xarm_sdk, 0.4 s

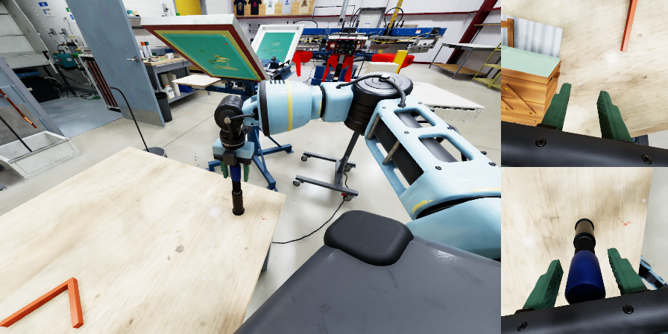R 536 -254 185, 0 0 -100, -77 -63 0, 58. L 446 337 236, 0 0 -100, -2 -100 0, 34. Base. Head -37 39. Camera 186 -51 551, 62 -46 -63, -60 -80 0
right.set_servo_cartesian([536.1, -253.7, 184.9, 179.8, -0.1, -50.6])
right.set_gripper_position(449)
left.set_servo_cartesian([446.3, 336.7, 235.5, 179.9, 0.1, -1.0])
left.set_gripper_position(266)
base.move(0.0, 0.0, 0.0)
head.move(-36.8, 39.4)

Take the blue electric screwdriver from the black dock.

right.set_servo_cartesian([534.7, -253.9, 166.7, 179.9, -0.1, -50.6])
